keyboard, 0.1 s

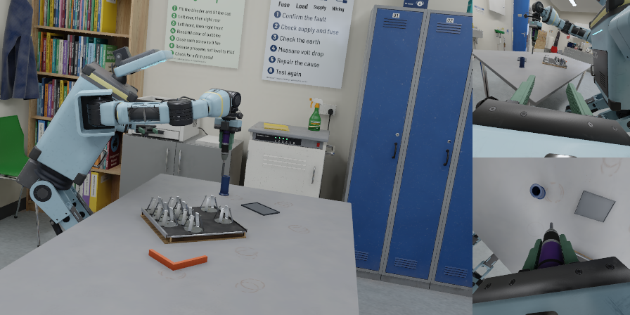R -3 401 2227, 0 100 0, 93 0 -36, 33. L -417 458 2742, 41 0 -91, -91 0 -41, 62. Base. Camera 649, 2 20 98, 99 -11 0

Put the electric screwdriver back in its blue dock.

R> d3 w18 q4 x33
